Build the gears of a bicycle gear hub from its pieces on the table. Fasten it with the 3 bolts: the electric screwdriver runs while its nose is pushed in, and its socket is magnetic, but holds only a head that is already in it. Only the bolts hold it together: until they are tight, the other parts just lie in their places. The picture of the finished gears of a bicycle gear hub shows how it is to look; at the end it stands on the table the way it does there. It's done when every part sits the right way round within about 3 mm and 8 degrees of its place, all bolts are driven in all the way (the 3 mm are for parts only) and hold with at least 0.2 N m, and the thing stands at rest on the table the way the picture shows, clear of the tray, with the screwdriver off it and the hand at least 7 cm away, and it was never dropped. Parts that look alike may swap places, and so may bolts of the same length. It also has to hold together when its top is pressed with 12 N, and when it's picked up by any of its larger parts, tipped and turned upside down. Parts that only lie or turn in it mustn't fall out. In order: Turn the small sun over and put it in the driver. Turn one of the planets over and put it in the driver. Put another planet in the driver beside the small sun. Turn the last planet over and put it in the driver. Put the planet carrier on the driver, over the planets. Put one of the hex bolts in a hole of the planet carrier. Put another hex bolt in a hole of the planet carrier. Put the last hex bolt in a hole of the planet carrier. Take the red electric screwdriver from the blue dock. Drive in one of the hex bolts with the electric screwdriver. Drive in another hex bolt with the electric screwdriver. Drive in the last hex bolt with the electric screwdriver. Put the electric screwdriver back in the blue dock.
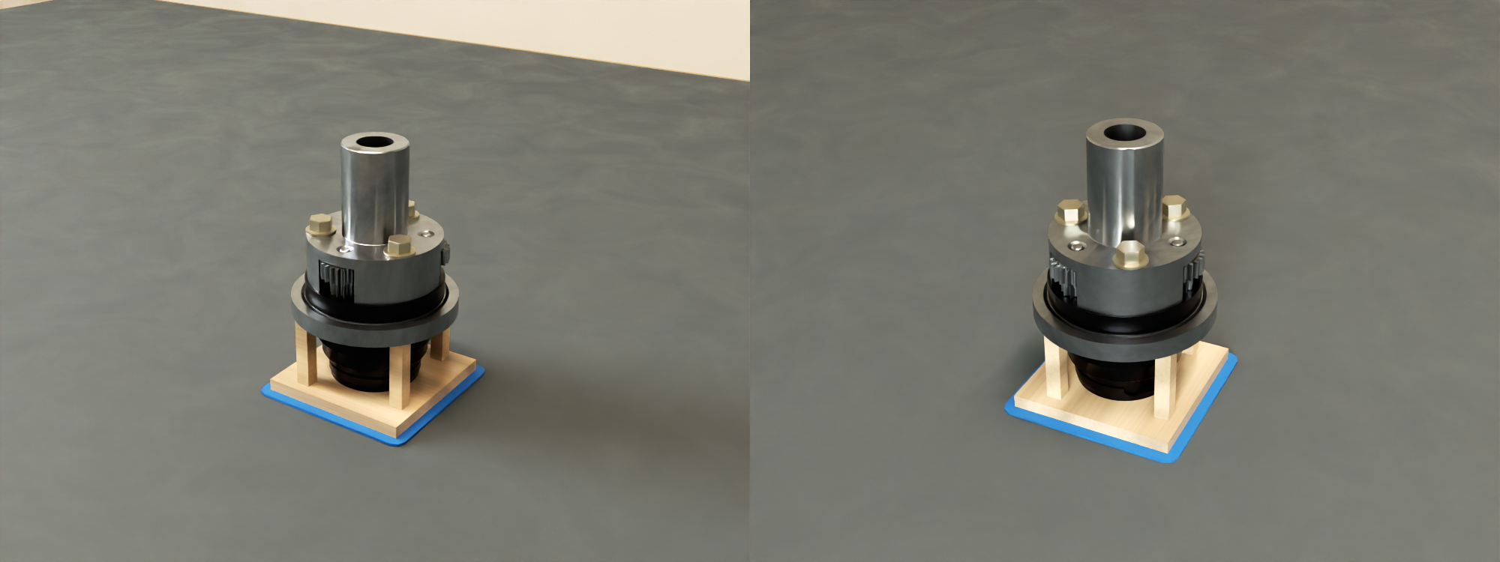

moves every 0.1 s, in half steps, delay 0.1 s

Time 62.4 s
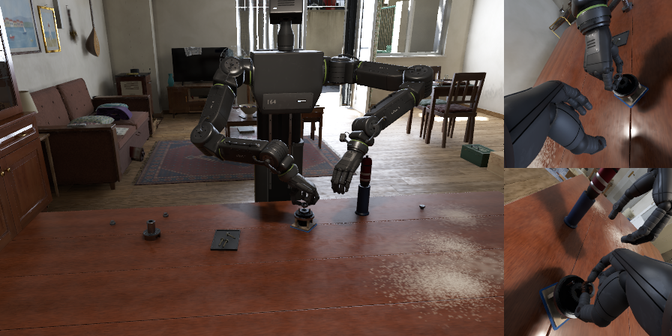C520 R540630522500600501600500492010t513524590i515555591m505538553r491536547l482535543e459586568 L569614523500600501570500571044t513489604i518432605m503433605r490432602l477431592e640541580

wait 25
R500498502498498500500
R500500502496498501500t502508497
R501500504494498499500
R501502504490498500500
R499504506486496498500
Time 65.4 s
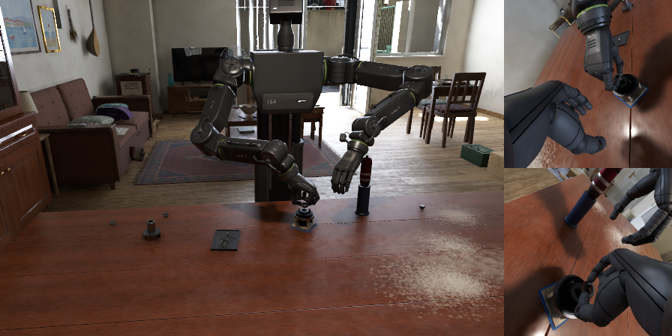C520 R540630522500600498600500493010t514524590i515555591m505538553r491536547l482535543e459586568 L569614523500600501570500571044t513489604i518432605m503433605r490432602l477431592e640541580

R499506506484494499500
R499506504484494499500
R498508502486496500500
R496510503488496500500
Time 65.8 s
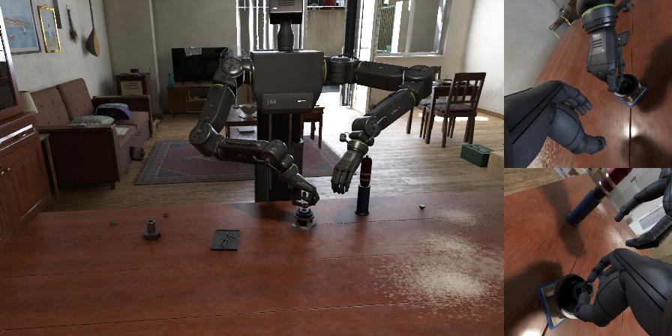C520 R540631522501599490600499496010t514524590i515555591m505538553r491536547l482535543e458587570 L569614523500600501570500571044t513489604i518432605m503433605r490432602l477431592e640541580

R496512503
R496512503
R498512502
R500508502
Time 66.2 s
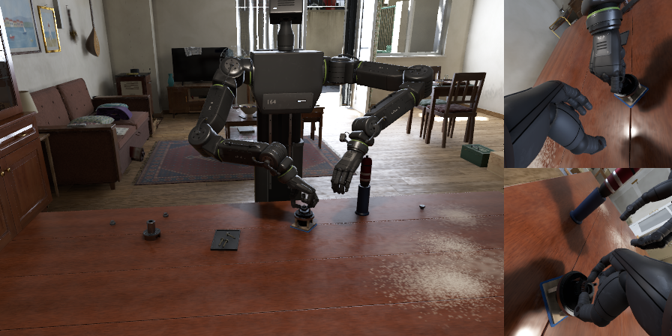C520 R540633522501599486600499498010t514524590i515555591m505538553r491536547l482535543e457588571 L569614523500600501570500571044t513489604i518432605m503433605r490432602l477431592e640541580

R500506502
hold
hold
Rt500508497
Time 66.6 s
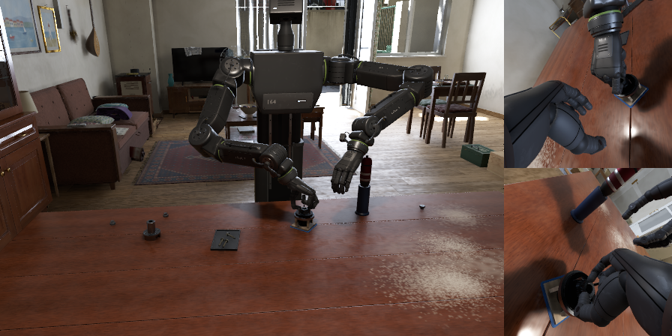C520 R540634522501599485600499498010t514524590i515555591m505538553r491536547l482535543e457588571 L569614523500600501570500571044t513489604i518432605m503433605r490432602l477431592e640541580

hold
hold
hold
hold
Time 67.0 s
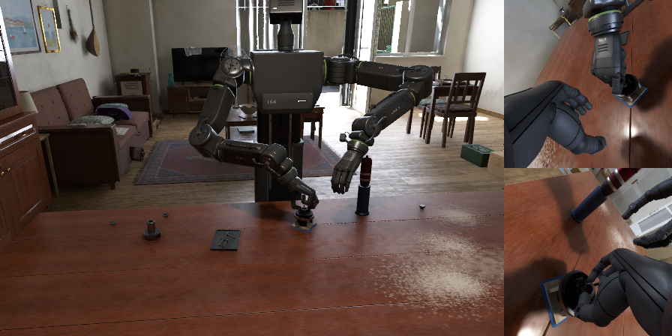C520 R540634522501599486600499498010t514524590i515555591m505538553r491536547l482535543e457588571 L569614523500600501570500571044t513489604i518432605m503433605r490432602l477431592e640541580

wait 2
Rt500503499i500497499
Rt500499500i500501500
hold
Rt500498500i500502500
Rt500497500i500503500
Rt499495501i499504500
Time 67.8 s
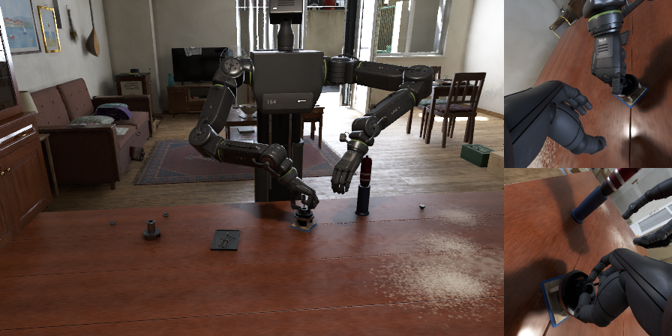C520 R540634522501599486600499498011t514523590i515556590m505538553r491536547l482535543e457588571 L569614523500600501570500571044t513489604i518432605m503433605r490432602l477431592e640541580

Rt499496500i499504500
Rm500499502r500500501l500500501
R500496502t501499500i500501501m500499505r500499503l500498502
R500494502l501498505
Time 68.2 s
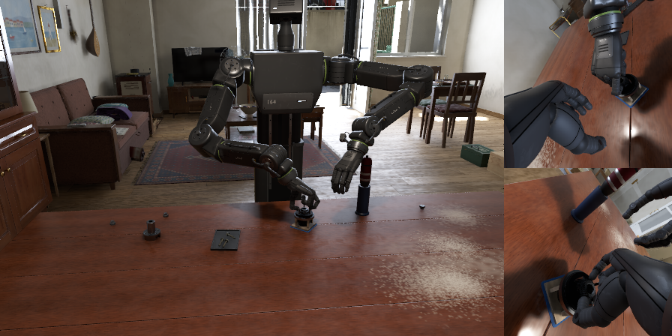C520 R540635522501599486600499498018t513518590i514560590m505537553r491536547l481536543e457589571 L569614523500600501570500571044t513489604i518432605m503433605r490432602l477431592e640541580

R500488500m500500505r500499505l500499503
R500480498m500500505l500500501
R499474494r500500503l500500501
R500470488
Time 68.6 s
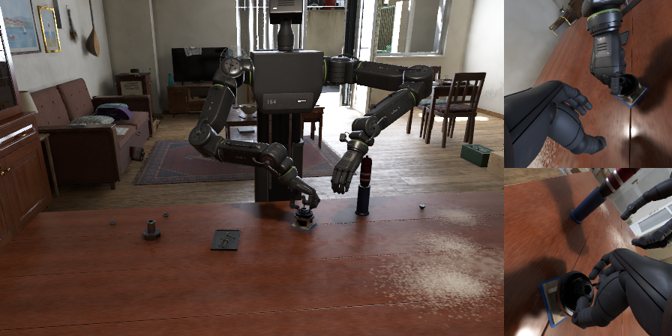C520 R540633522501599486600499498018t514518590i514561591m505537560r491534552l481534547e457588571 L569614523500600501570500571044t513489604i518432605m503433605r490432602l477431592e640541580

R499468482m500500501r500500502
R498468478l500500501
R497474480l500500501
R497480484
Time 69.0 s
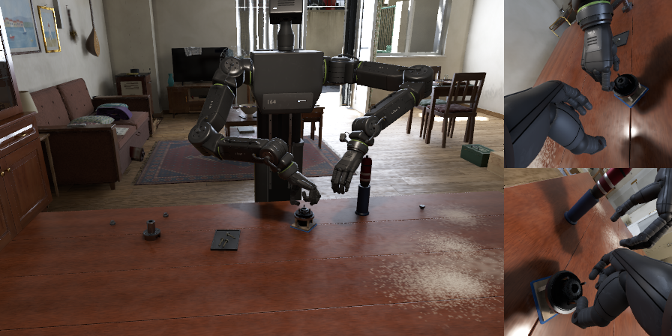C520 R540628519501599486600499498018t514518590i514561591m505537562r491534554l482534548e458586568 L569614523500600501570500571044t513489604i518432605m503433605r490432602l477431592e640541580

R496486490r500499501l501500501
hold
hold
hold
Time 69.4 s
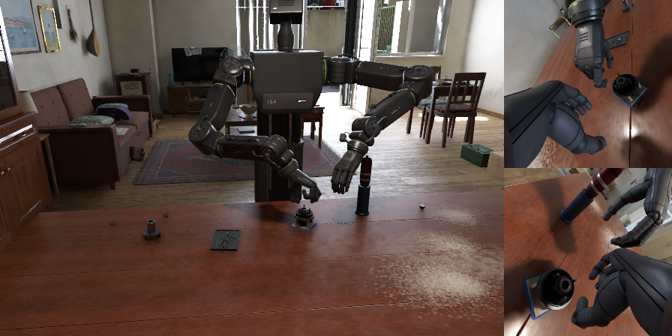C520 R540626517501599486600499498018t514518590i514561591m505537562r491534555l482533549e458585567 L569614523500600501570500571044t513489604i518432605m503433605r490432602l477431592e640541580

Rl500499501
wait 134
Rt500500501i499501502
Rt500496507i498507508
Rt500486513i498517513
Rt499476512i499522510
Rt499477505i501518504
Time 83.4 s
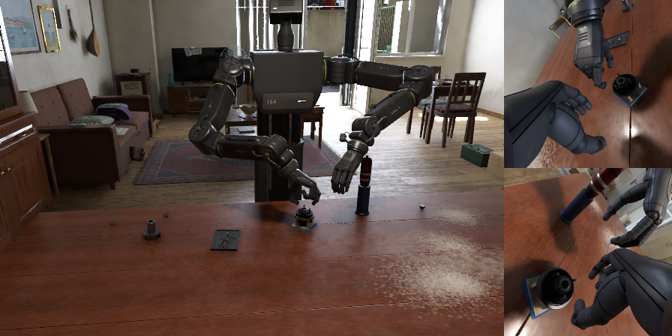C520 R540626517501599486600499498028t514513598i512569601m505537562r491533556l482533550e458585567 L569614523500600501570500571044t513489604i518432605m503433605r490432602l477431592e640541580

Ri501511499
Ri501504499
hold
hold
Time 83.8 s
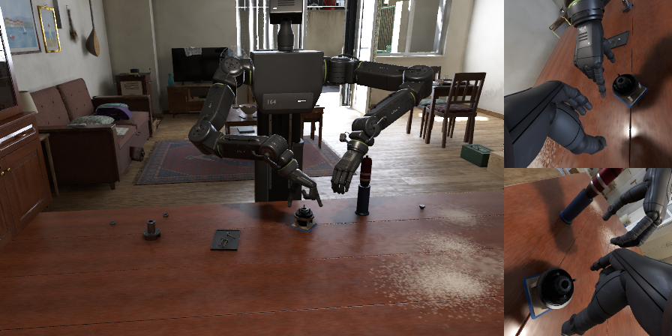C520 R540626517501599486600499498059t513491603i513588604m505537562r491533556l482533550e458585567 L569614523500600501570500571044t513489604i518432605m503433605r490432602l477431592e640541580

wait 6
R500500502t500510502i500496501
R501500506504502499500t500515502i500490501
R500502512508504501500t500516501i500488500
R499504518514506500500t500512500
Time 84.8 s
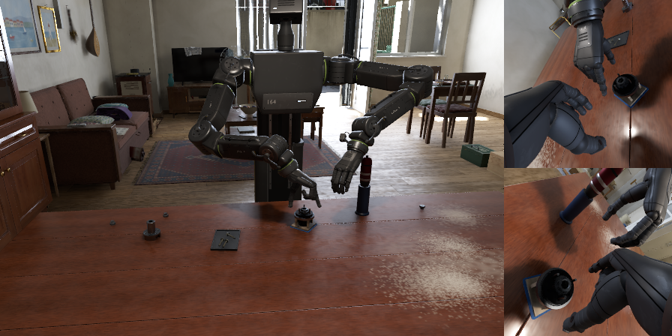C520 R540626517501599486600499497049t513498605i513582606m505537562r491533556l482533550e458585567 L569614523500600501570500571044t513489604i518432605m503433605r490432602l477431592e640541580

R500506522518506501500t500511499i500492499
R502508522518506501500t500508500i500489500
R503506520516506501500i500488500
R502504514512504500500t500503500i500495500
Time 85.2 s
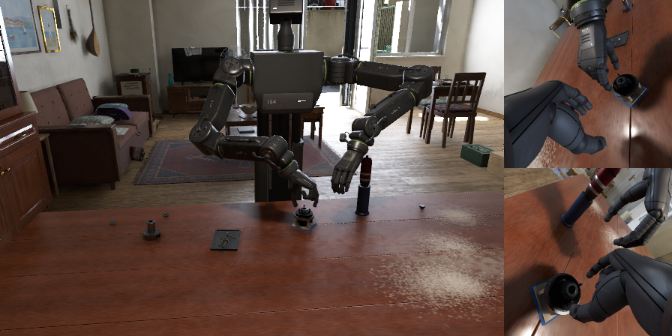C520 R540627520500600495600499494028t513512604i513569605m505537562r491533556l482533550e459585567 L569614523500600501570500571044t513489604i518432605m503433605r490432602l477431592e640541580

R502502510t500502500i500496500
R499500506t500503500
R499500504t500503500i500496500
R496502503t500514497i501486497m500500498r500500498l500501498
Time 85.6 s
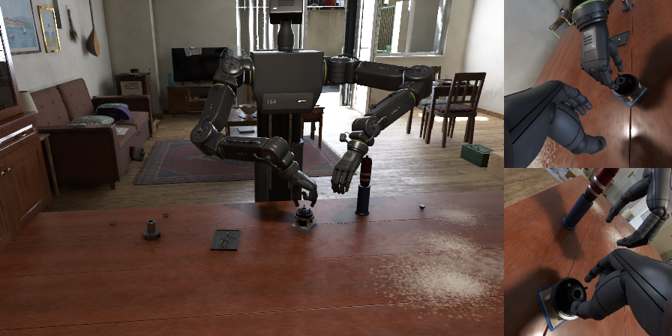C520 R540628522500600500600500492021t513516604i513561605m505537562r491533556l482533550e459586567 L569614523500600501570500571044t513489604i518432605m503433605r490432602l477431592e640541580

R496506503t500501500i500501500m500500499r500500499l500500499
R496510503i500504501m500500501r501500500l500500501
R498512500i499507501r500500501l500500501
R498512500
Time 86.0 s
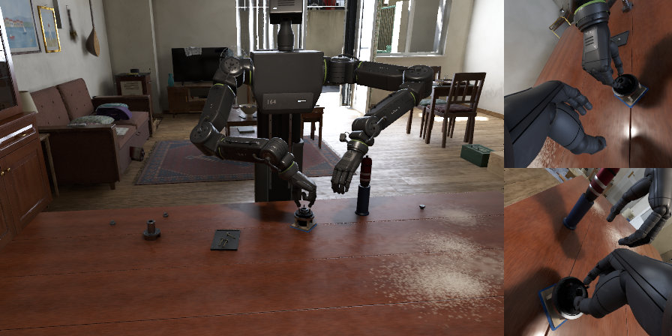C520 R540629522500600500600500492014t513520604i513558605m505536561r492533555l482533549e459586568 L569614523500600501570500571044t513489604i518432605m503433605r490432602l477431592e640541580

R498512500
R498510502
R500506502
hold
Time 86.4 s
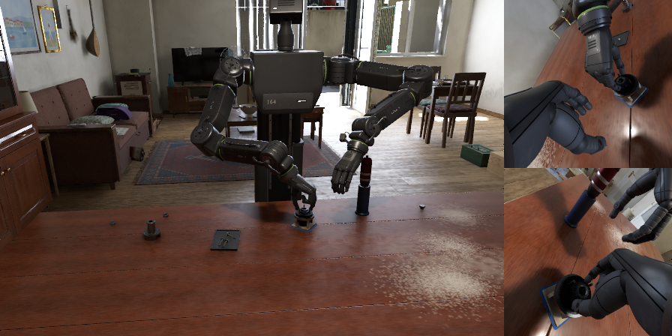C520 R540631522500600500600500492018t513518604i513560605m505536563r491533555l482533550e459587568 L569614523500600501570500571044t513489604i518432605m503433605r490432602l477431592e640541580

hold
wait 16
Rt500505500i500497500
Rt500510500i501491500
Rt500511500i501489500
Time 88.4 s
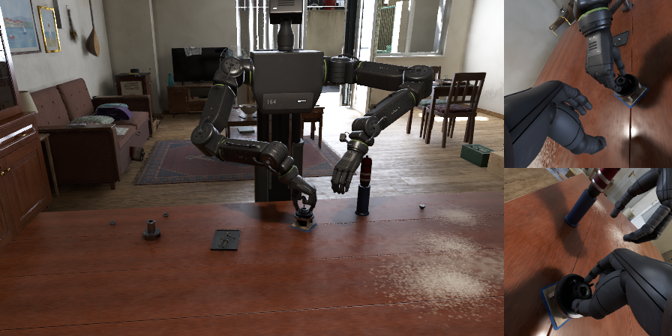C520 R540631522500600500600500492015t513520605i513559605m505536563r491533555l482533550e460587568 L569614523500600501570500571044t513489604i518432605m503433605r490432602l477431592e640541580

Rt500503499i500498499m500500499r500500499
Rt500503499i500498499m500500498r500501498l501500498
Rm500500497r500500498
Rt500506499i500495499r500500498
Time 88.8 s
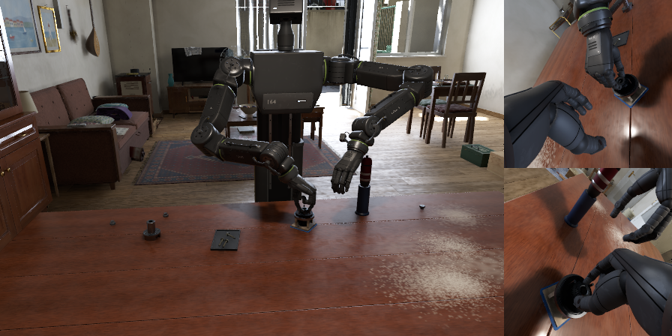C520 R540631522500600500600500492010t513523605i513556605m506537562r491534554l482533549e460587568 L569614523500600501570500571044t513489604i518432605m503433605r490432602l477431592e640541580

Rm500500498r500500498l500500499
hold
Ri501495499m500500499r500501499
Rl500500499
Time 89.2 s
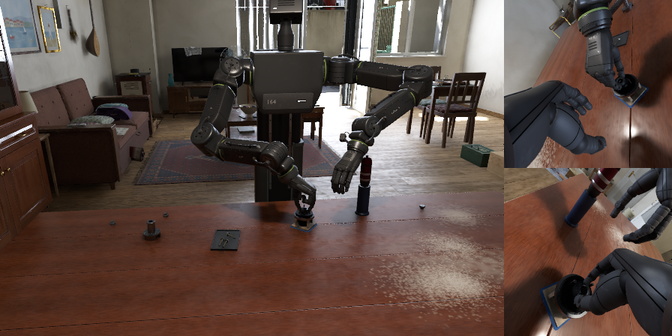C520 R540631522500600500600500492009t513524605i512556605m506537559r491534552l482533548e460587568 L569614523500600501570500571044t513489604i518432605m503433605r490432602l477431592e640541580

hold
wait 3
Lt500502500i500498500m500502499
Lt500507501i499491501m500513493r500508498l500503500
Lt500515500i497484500m501527478r501524486l503520496
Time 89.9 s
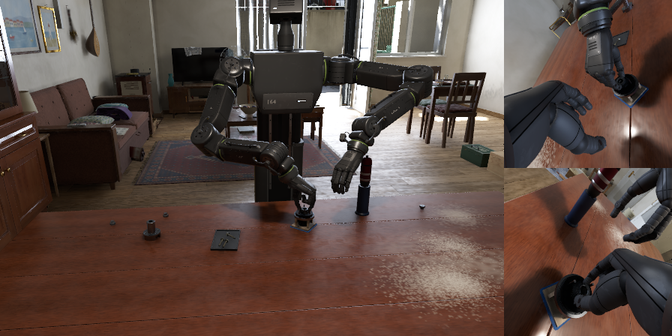C520 R540631522500600500600500492009t513524605i513556605m506537559r491535552l482533547e460587568 L569614523500600501570500571044t513489604i518432605m503433605r490432602l477431592e640541580

Lt500518499i495483498m502527464r502533466l505535480
Lt500515498i496488497m502516470r502524461l505531465
Li498494498m501505481r501509472l502515465
Lt500503499
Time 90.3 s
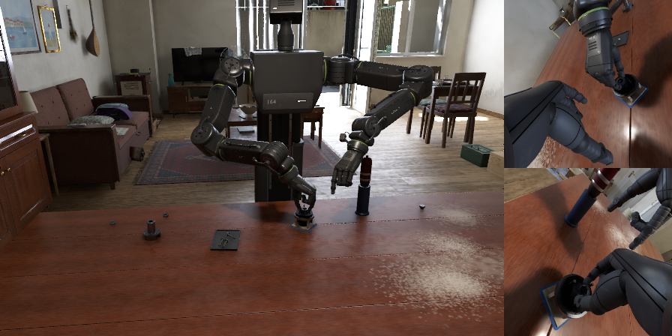C520 R540631522500600500600500492009t513524605i513556605m506537559r491535552l482533547e460587568 L569614523500600501570500571057t513508604i513413604m505463571r491466570l482465572e640541580

Lm500500496r500500497
Lr500500498l500499498
Lr500500498l500500499
Ll500500499
Lr500500498
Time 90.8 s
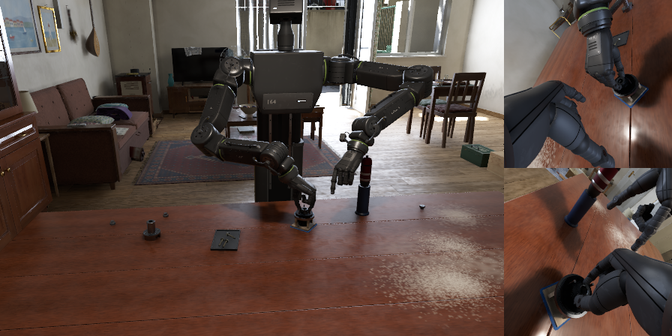C520 R540631522500600500600500492009t513524605i513556605m506537559r491535552l482533547e460587568 L569614523500600501570500571061t513511603i513411603m505464563r492466557l482467551e640541580

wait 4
R498498502
R498494500
R496488503
R498480502
R498470502
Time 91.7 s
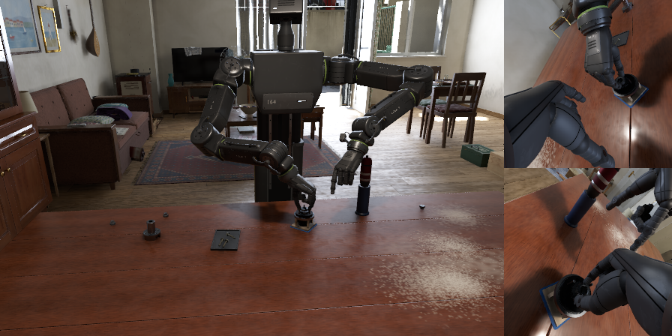C520 R540630522500600500600500492009t513524605i513556605m506537559r491535552l482533547e459587568 L569614523500600501570500571061t513511603i513411603m505464563r492466556l482467550e640541580

R498462502
R496456501
R496454501
R498454500
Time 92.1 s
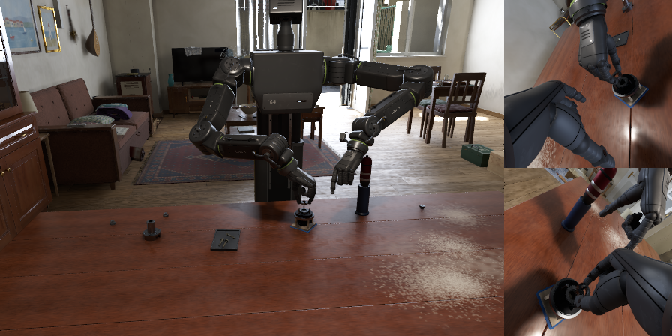C520 R540624522500600500600500492009t513524605i513556605m506537559r491535552l482533547e458585567 L569614523500600501570500571061t513511603i513411603m505464563r492466556l482467550e640541580

R498454502
R498454502
R498458502e493478485
R498464502
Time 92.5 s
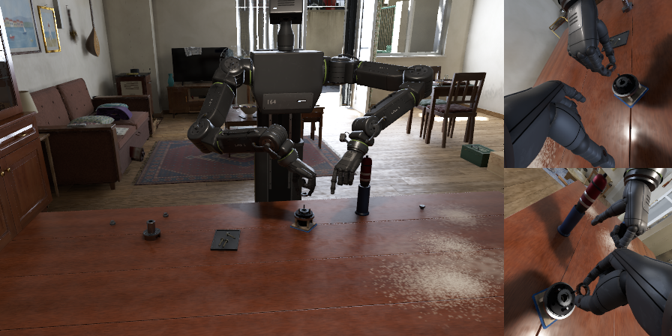C520 R539617522500600500600500492009t513524605i513556605m506537559r491535552l482533547e458583566 L569614523500600501570500571061t513511603i513411603m505464563r492466556l482467550e640541580

R500472502e491474483
R500482502
R500488502
hold
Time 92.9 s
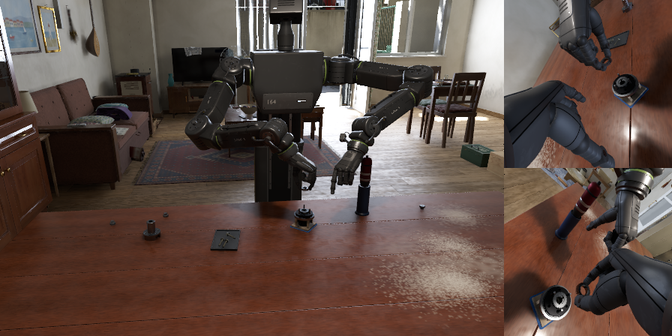C520 R540613522500600500600500492009t513524605i513556605m506537559r491535552l482533547e456579563 L569614523500600501570500571061t513511603i513411603m505464563r492466556l482467550e640541580

hold
hold
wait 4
B500493500
B500479500
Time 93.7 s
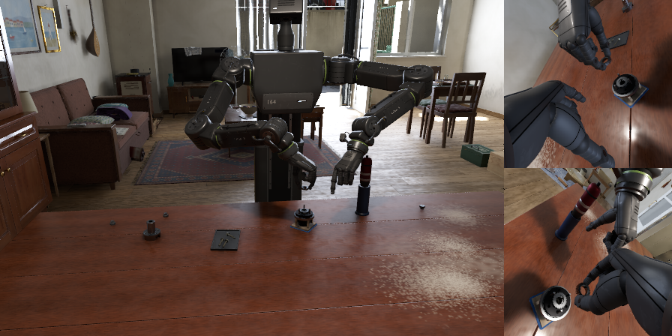C520 R540613522500600500600500492009t513524605i513556605m506537559r491535552l482533547e456579563 L569614523500600501570500571061t513511603i513411603m505464563r492466556l482467550e640541580

B500464500
B500452499
B499445499
B499444500
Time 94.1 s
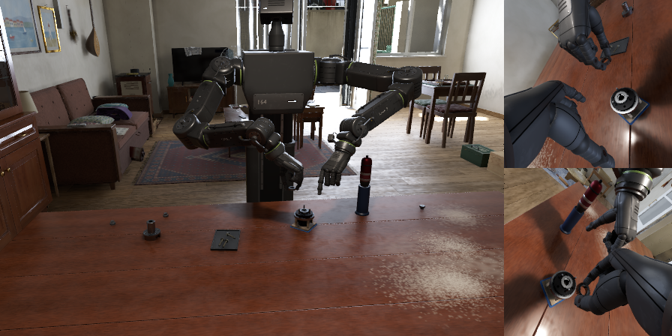C520 R526613520500600500600500492009t513524605i513556605m506537559r491535552l482533547e441579562 L555614521499600501570500571061t513511603i513411603m505464563r492466556l482467550e626541578

B500448500
B500456499
B500469499
B500484500
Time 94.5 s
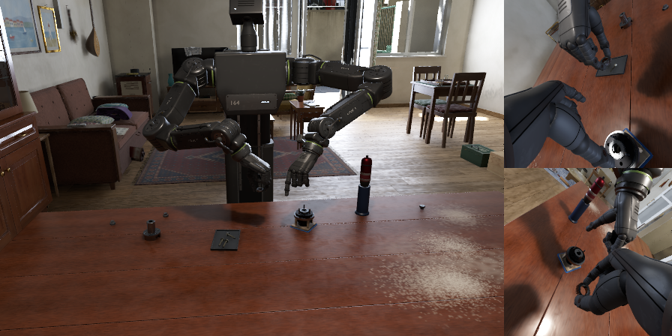C520 R502613519501600500600499492009t513524605i513556605m506537559r491535552l482533547e420579560 L531614519500600501570500571061t513511603i513411603m505464563r492466556l482467550e604541577

hold
hold
Rt501505499
hold
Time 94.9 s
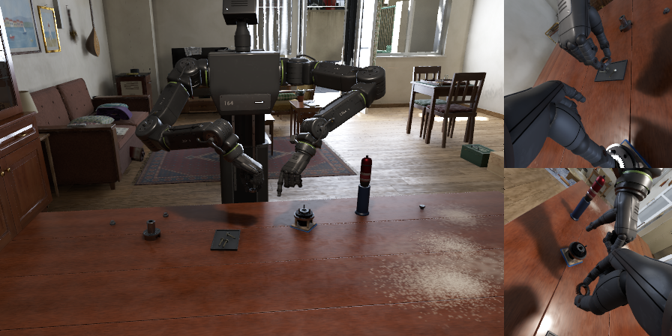C520 R500613518500600500600500492009t513524605i513556605m506537559r491535552l482533547e416579559 L528614519500600501570500571061t513511603i513411603m505464563r492466556l482467550e600541577

hold
hold
hold
hold
